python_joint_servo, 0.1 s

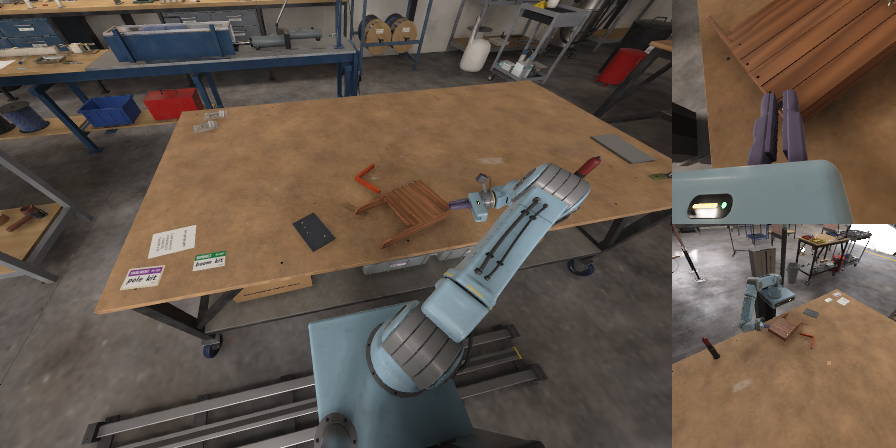R joints 60 66 8 70 0 122 -6, 467 -352 73, 24 91 -33, 97 -26 0, 6. Torso joints 454. Base. Camera 13 170 674, 60 -12 -79, -20 -98 0
arm.servo_j([1.042, 1.144, 0.135, 1.229, -0.001, 2.124, -0.109])
arm.gripper.move(0.006)
torso.move(0.454)
base.move(0.000, 0.000, 0.000)

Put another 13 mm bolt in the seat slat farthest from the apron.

arm.servo_j([1.066, 1.182, 0.173, 1.193, -0.039, 2.200, -0.129])
arm.gripper.move(0.000)
